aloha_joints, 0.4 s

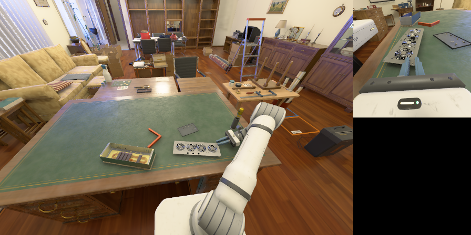R joints 45 61 88 39 97 20, 464 -210 35, -6 95 -29, 100 6 1, 13. Torso joints 430. Base. Camera 7 140 709, 74 -9 -66, -12 -99 0
[0.790, 1.070, 1.529, 0.677, 1.694, 0.345, 0.12, 0.430, 0.000, 0.000, 0.000]

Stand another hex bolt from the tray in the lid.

[0.787, 1.054, 1.530, 0.667, 1.700, 0.321, 0.12, 0.430, 0.000, 0.000, 0.000]
